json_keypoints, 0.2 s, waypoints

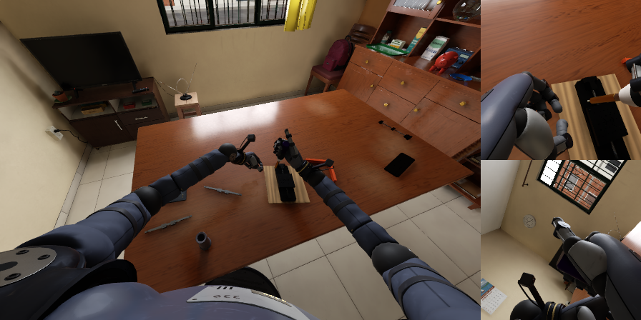R 585 -38 248, -17 95 26, 97 12 19, 0, tips 64 97 78, 22 42 84, 5 39 79, -11 37 75, -29 43 74. L 590 -18 94, -18 -75 -64, -91 -11 39, 3, tips 18 -34 106, 18 -60 107, 6 -44 74, -10 -41 65, -22 -39 59. Base. Head 9 50. Camera 127 12 696, 63 10 -77, 16 -99 0
{"right": {"points": [604.8, -151.6, 216.2, 574.9, -38.9, 246.0, 594.3, -36.5, 249.9], "thumb": [64.4, 96.5, 78.1], "index": [21.7, 41.8, 84.5], "middle": [4.7, 38.9, 79.4], "ring": [-11.2, 36.9, 74.7], "little": [-28.7, 43.4, 73.7]}, "left": {"points": [611.4, 72.4, 169.8, 579.1, -19.0, 98.1, 600.1, -16.4, 89.0], "thumb": [17.7, -33.8, 105.9], "index": [18.5, -59.9, 107.4], "middle": [5.8, -43.7, 74.0], "ring": [-9.8, -40.6, 65.4], "little": [-21.6, -39.4, 59.2]}, "base": [0.0, 0.0, 0.000], "head": [0.163, 0.873]}

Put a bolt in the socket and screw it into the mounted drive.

{"right": {"points": [632.4, -170.8, 214.6, 620.7, -54.6, 244.1, 640.6, -55.0, 246.4], "thumb": [64.3, 95.4, 79.7], "index": [22.1, 41.4, 77.9], "middle": [4.7, 39.6, 73.0], "ring": [-11.3, 38.2, 70.5], "little": [-28.8, 43.5, 72.4]}, "left": {"points": [612.6, 37.4, 164.8, 604.9, -49.7, 81.7, 626.8, -43.9, 76.8], "thumb": [17.8, -34.1, 106.0], "index": [18.4, -60.0, 107.4], "middle": [5.7, -43.6, 74.1], "ring": [-9.8, -40.6, 65.6], "little": [-21.5, -38.9, 59.4]}, "base": [0.1, 0.0, 0.000], "head": [0.161, 0.873]}
